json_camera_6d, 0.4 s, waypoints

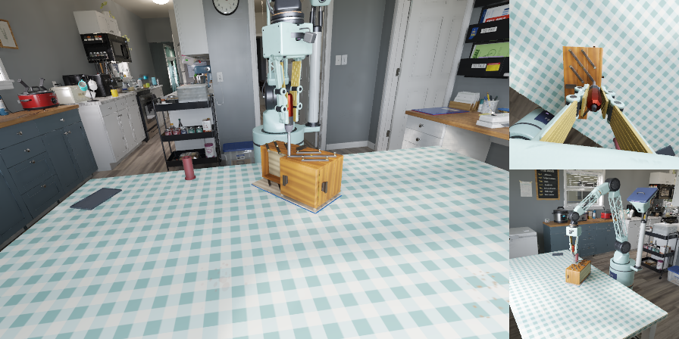R 105 -170 742, 7 92 39, -81 28 -52, 27. Base. Camera 430, -6 -92 -39
{"arm": {"position": [0.105, -0.170, 0.742], "rotation": [0.587, 0.276, -0.761, -0.807, 0.280, -0.521], "gripper": 0.027}, "base": [0.000, 0.000, 0.000]}

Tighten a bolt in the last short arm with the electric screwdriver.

{"arm": {"position": [0.105, -0.172, 0.741], "rotation": [0.587, 0.277, -0.761, -0.806, 0.287, -0.517], "gripper": 0.000}, "base": [0.000, 0.000, 0.000]}
